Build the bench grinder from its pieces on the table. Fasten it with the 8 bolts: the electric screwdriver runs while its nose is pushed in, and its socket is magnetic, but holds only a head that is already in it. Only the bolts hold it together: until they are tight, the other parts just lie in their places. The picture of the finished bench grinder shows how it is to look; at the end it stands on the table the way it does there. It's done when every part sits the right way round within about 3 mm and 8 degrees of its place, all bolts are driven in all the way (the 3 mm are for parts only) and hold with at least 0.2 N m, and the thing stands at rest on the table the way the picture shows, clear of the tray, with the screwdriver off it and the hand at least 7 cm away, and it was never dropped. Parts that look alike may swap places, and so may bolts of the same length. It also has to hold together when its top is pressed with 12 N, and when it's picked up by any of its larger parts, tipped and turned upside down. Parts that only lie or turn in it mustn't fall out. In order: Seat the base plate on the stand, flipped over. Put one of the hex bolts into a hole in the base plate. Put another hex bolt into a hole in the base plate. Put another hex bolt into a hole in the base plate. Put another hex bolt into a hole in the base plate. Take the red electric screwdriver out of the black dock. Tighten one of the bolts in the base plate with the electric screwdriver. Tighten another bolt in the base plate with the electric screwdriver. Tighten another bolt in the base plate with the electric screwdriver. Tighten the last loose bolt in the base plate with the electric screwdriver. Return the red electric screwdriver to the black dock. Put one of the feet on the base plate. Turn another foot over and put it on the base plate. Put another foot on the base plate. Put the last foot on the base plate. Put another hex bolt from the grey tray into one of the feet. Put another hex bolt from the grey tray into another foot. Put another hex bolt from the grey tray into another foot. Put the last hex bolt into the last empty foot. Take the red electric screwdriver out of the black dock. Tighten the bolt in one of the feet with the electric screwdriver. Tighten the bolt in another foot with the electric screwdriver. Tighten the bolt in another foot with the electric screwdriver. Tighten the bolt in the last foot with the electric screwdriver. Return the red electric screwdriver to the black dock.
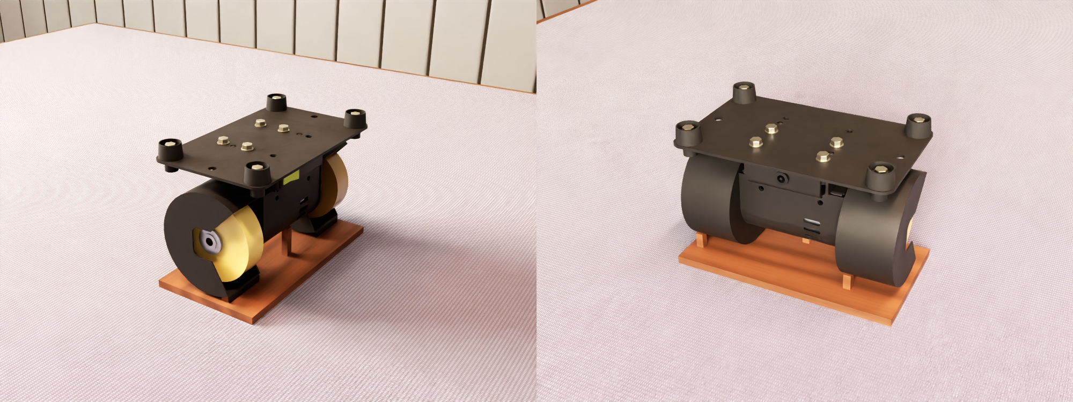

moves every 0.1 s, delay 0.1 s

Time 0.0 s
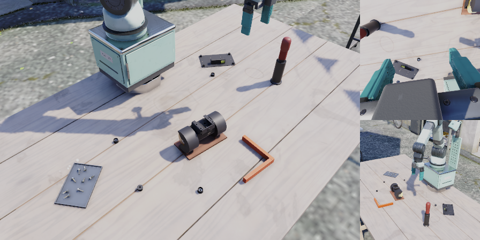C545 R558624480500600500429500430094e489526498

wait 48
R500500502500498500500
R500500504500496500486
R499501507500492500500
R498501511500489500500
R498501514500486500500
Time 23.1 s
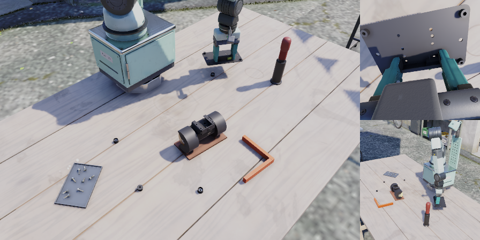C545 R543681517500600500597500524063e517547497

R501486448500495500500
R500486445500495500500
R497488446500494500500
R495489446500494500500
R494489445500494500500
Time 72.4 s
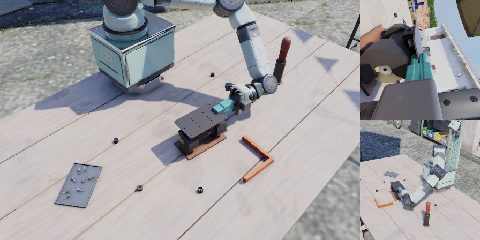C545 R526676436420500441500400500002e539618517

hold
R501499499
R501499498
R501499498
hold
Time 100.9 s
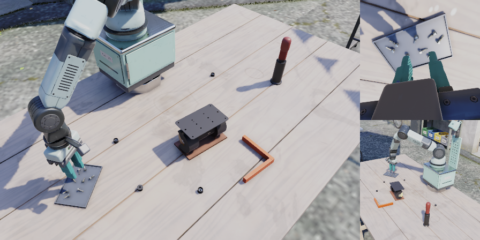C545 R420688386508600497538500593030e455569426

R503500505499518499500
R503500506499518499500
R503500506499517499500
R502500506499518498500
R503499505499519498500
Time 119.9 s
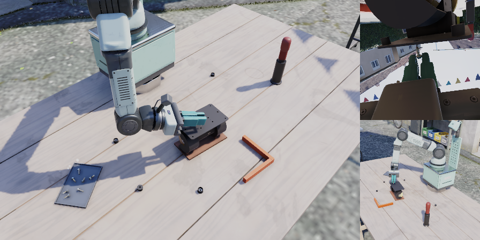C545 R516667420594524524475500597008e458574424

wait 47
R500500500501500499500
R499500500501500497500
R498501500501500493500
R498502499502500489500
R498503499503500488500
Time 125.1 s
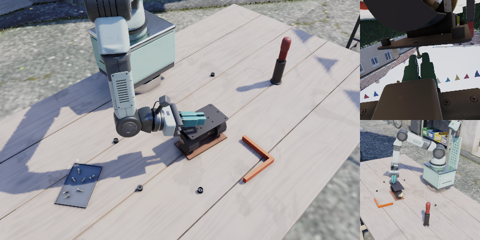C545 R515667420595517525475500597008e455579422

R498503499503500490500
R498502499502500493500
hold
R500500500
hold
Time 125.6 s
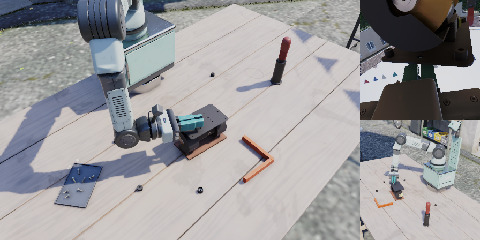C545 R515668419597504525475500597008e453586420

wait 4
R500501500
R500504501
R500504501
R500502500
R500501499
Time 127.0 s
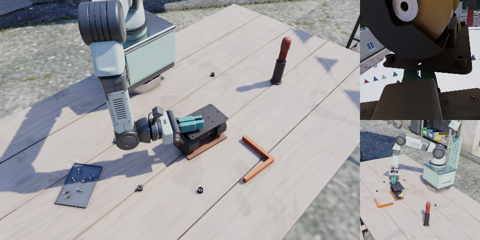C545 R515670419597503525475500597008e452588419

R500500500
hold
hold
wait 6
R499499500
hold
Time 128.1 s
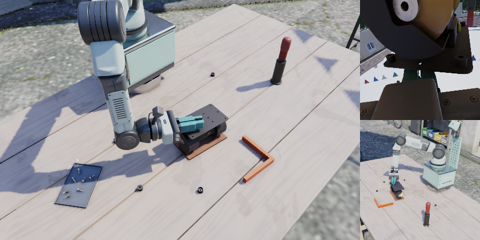C545 R515670419597504525475500597008e452587419

hold
hold
R500501500
R500502500
R500502500
R500503500
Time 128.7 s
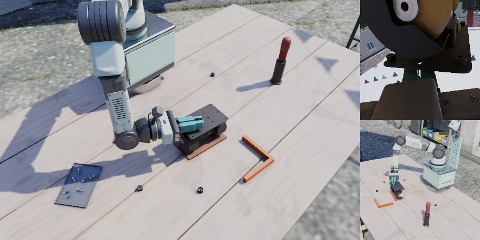C545 R514670419597504525475500597008e452588419

R500504500
R500500500
hold
hold
hold
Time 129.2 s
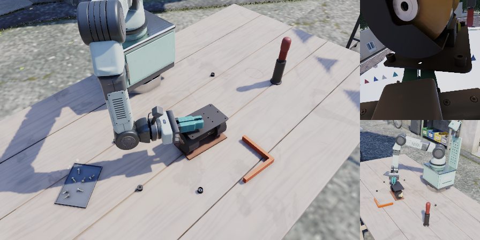C545 R514670419597504525475500597008e452587419

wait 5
R501500499
R501501498
R501501499
hold
R500500501
R500500501
R499500501
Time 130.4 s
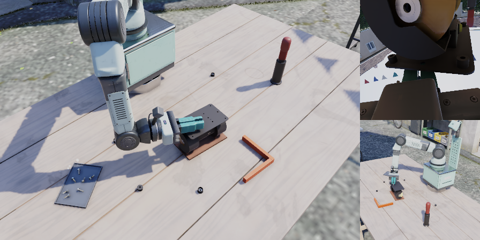C545 R515670419597504525475500597008e452588419

hold
R499500500
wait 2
R500500499
R501500500
hold
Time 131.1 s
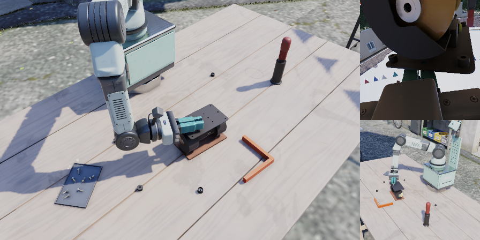C545 R515670419597504525475500597008e452588419

hold
R500500500
R499501500
hold
R500502500
R500503501
R500504501
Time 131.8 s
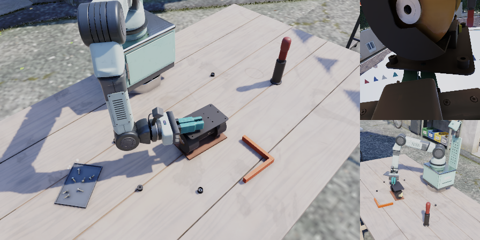C545 R515671419597504525475500597008e452589419

R500503500
R500502500
hold
hold
hold
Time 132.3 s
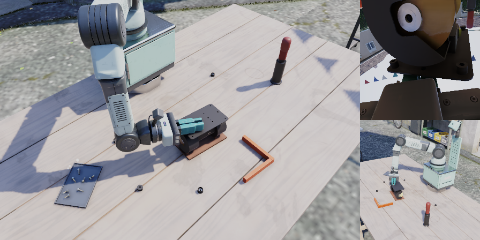C545 R515672419597504525475500597008e452590419

hold
hold
hold
R500500500500500500515
R500500500500500500504
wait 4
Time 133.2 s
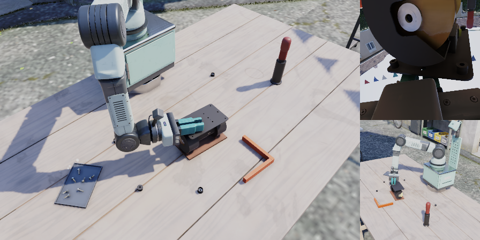C545 R515672419597504525475500597012e452589419

hold
hold
hold
hold
hold
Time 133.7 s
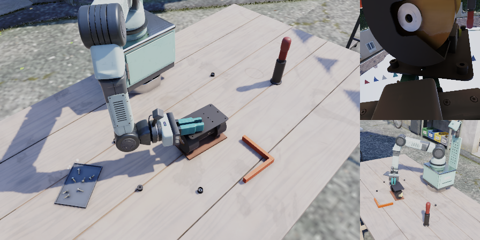C545 R515672419597504525475500597012e452589419

hold
hold
hold
hold
hold
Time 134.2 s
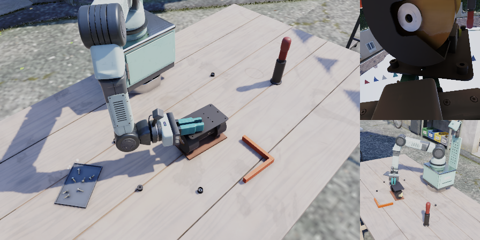C545 R515672419597504525475500597012e452589419

hold
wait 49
R500499500
R500498500
R500495500
R500493500
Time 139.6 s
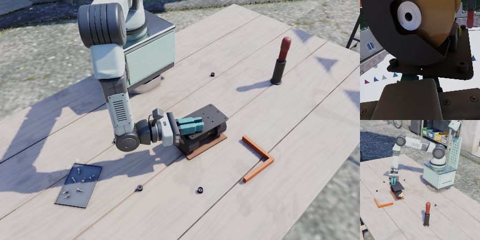C545 R515672419597504525475500597012e452589419

R498492500500499501500
R495492499499497502518
R489493496498494505500
R484496494498491507500
R479500494497489508500
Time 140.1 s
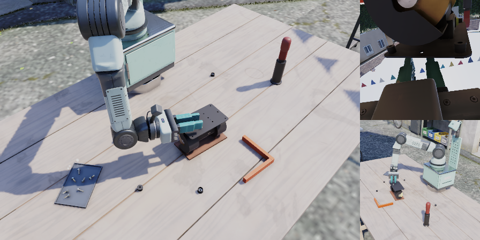C545 R511668418595510531469500595030e453582421

R474503493496487510500
R471504491495485511500
R470504491495485511500
R469505492494485511500
R469505493493485511500
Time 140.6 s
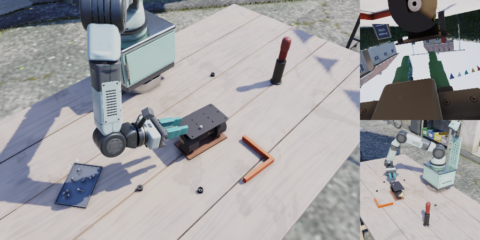C545 R496669413580530552446500584030e455580422

R469506493492485510500
R468506493492485509500
R467506493491484509500
R467506494491484509500
R467506493490485508500
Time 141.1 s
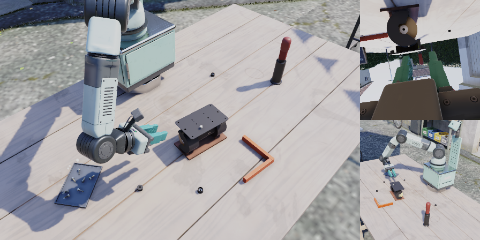C545 R479672409556552565424500565030e457579422

R466507492490485508500
R466507492489484507500
R466508493489484507500
R468508494489485506500e506496502
R469508494489486505500
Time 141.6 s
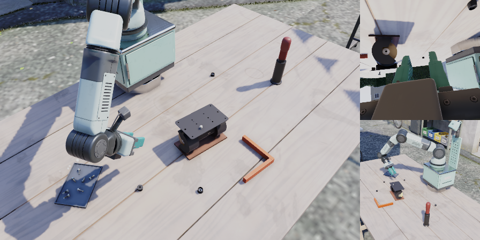C545 R461676405530570565409500542030e459577423

R469507494489486504500
R469507495490487504500
R469507495489487503500
R469508496489486503500
R470508496489486502500
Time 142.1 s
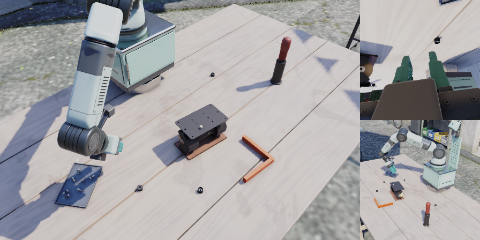C545 R444680402510584554402500517030e458573424

R471508496488486501500
R469508496487486501500
R469509496487485501500
R470508496488486500500
R472508497489487499500
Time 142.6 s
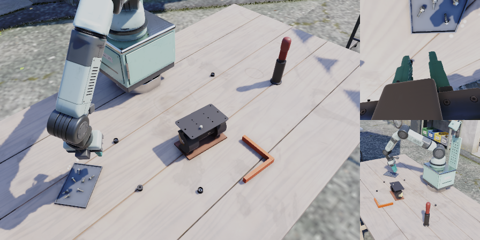C545 R428685399497594535400500491030e453567426

R476507497491488499500
R480506498492490499500
R486503498494494499500
R492502500497497499500
R496501500499498500500
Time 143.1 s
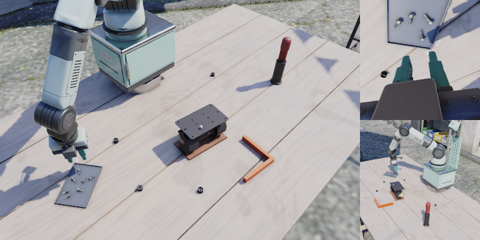C545 R418688398494598521403500474030e445565428

hold
hold
R500500500
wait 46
R500500500499500500484
R500504500
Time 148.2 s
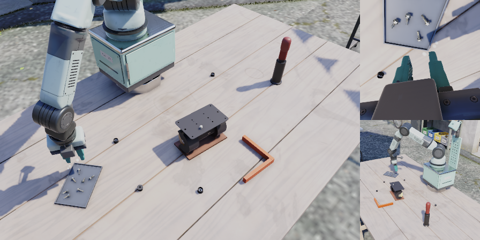C545 R417688398494598520404500473030e445565428

R499508500
R499515500
R499520500
R499519500
R499514500
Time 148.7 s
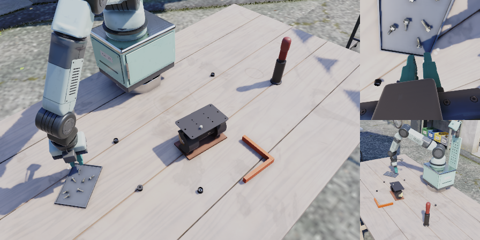C545 R417696398494598520404500473014e444570425

R499508500
hold
R500501500
R500501500
hold
R500500500
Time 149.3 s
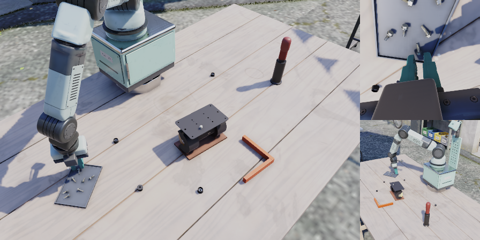C545 R416698398494598519404499473014e443572424

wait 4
R500502500
R500504500
R500505500
R500504500
R500503500
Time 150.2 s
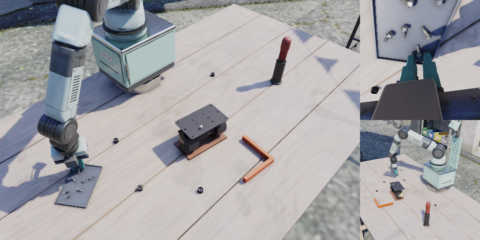C545 R416699398494598520404500473014e443573424

R500502500
hold
hold
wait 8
R500501500500500500486
hold
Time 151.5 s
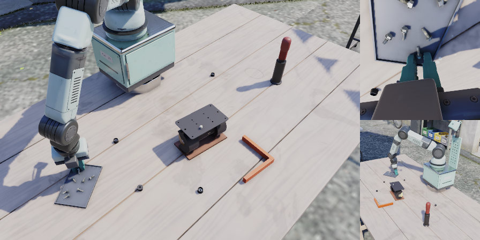C545 R416700398494598519404499473014e443574423

R500500500
hold
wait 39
R500499500
R500498500
R500495500
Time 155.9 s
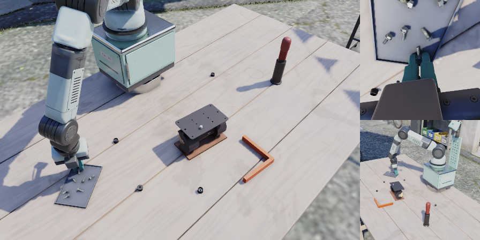C545 R416700398494598519404499473008e443574424

R500493500
R503490500501502500500
R507487500503503500500
R513484501504506501500
R519482501505509501500
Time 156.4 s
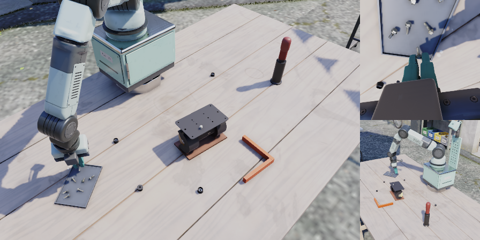C545 R419694398494597523403500478008e446570425

R526480502507512501500e524495502
R531479503509514501500
R535479503510515500500
R535481504511516500500
R534482503511516499500
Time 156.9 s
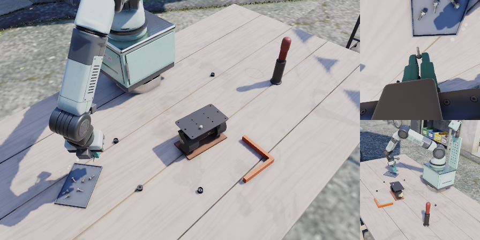C545 R436683400501592539400499504008e458568426

R533484503510516498500
R533484504510516498500
R534485504510516497500
R534486505510516496500
R533487505509516496500
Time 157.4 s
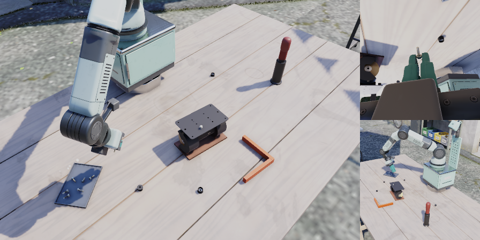C545 R453675402518584552405500532008e461568427

R534488506509516496500
R533488505509516495500
R531490506509516494500
R531491506508517494500
R530492506508516494500
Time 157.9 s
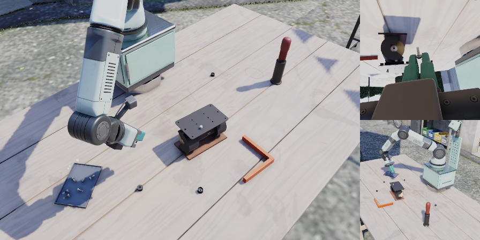C545 R471669406541572556419500559008e461568427

R529492507508516493500
R528494508507516493500
R526495507506515493500
R525496507505514493500
R525496508505514492500
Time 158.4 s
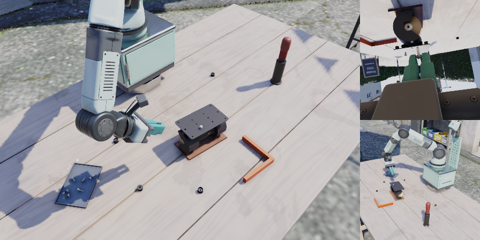C545 R486666410564559550439500579008e459566428

R524497508505515492500
R524498509505515492500e498498501
R524499510504514492500
R523501510503514492500
R523502510503515491500
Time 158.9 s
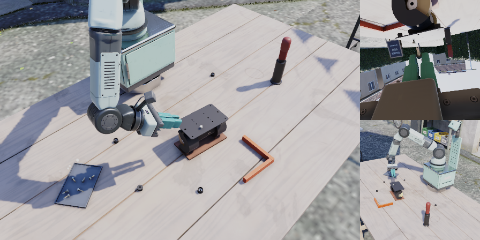C545 R499665415583544534462500592008e457565428

R524502511503516491500
R522502511502515491500
R520503511501514491500
R516504510501512493500
R514504509501510494500
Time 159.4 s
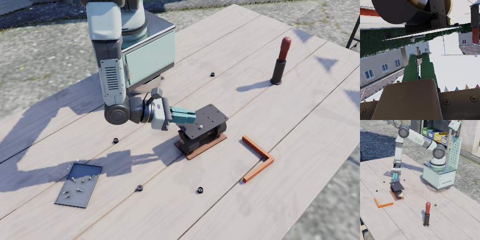C545 R510667421595529512487500599008e454569426

R510502506500507496500
R506501504500504497500
hold
R501500500500501499500
hold
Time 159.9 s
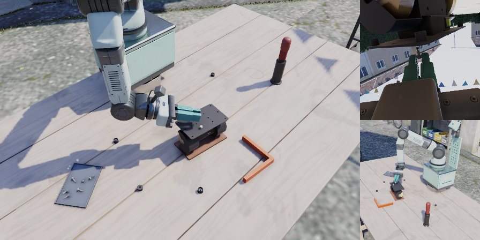C545 R513667423597524505495500600008e453571424

hold
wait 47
R499501500500500497500
R498501500500500493500
R497501500501500488500
R496502501501500484500
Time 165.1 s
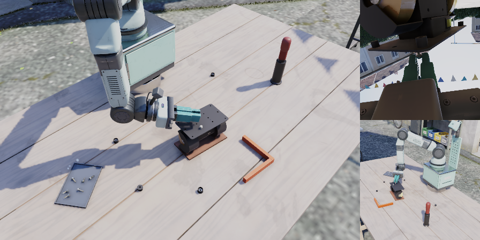C545 R512667423599515505495500600008e450577422

R496503501500500485500
R497502500500500488500
R498500500500500494500
hold
R500500500
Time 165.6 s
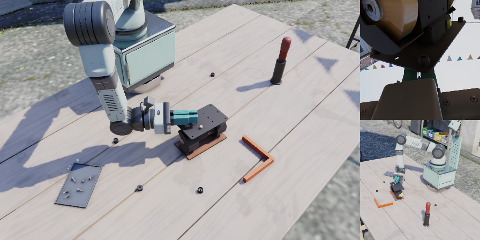C545 R511668423600498505495500600008e445588419

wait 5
R500502500
R501504500
hold
R500502500
hold
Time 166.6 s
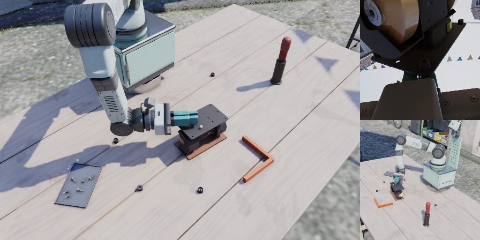C545 R511669423600498505495500600008e445589419

R500502500
R500502500
R500503500
R500503500
R500504500
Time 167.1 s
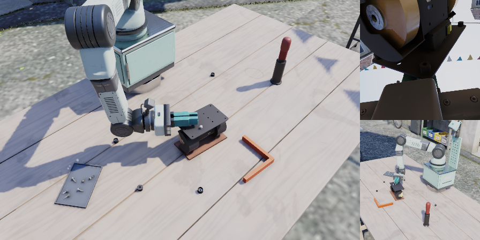C545 R511671423600498505495500600008e445591419

R500504500
R500503500
R500502500
hold
hold
